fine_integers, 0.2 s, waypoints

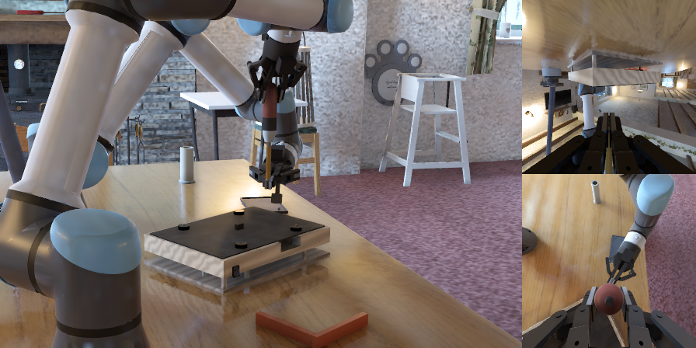R 523 191 318, 0 47 -88, 100 1 0, 33. L 533 219 107, -49 -86 -13, 87 -50 -1, 2. Camera -56 -1439 525, 32 92 -22, 95 -32 2
52267,19109,31847,-19364,-19576,-4865,3257,53284,21898,10659,16936,9944,-15008,164

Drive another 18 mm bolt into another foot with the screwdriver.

52024,19280,31846,-19370,-19625,-4951,2277,53259,21911,10738,16923,9925,-15025,0
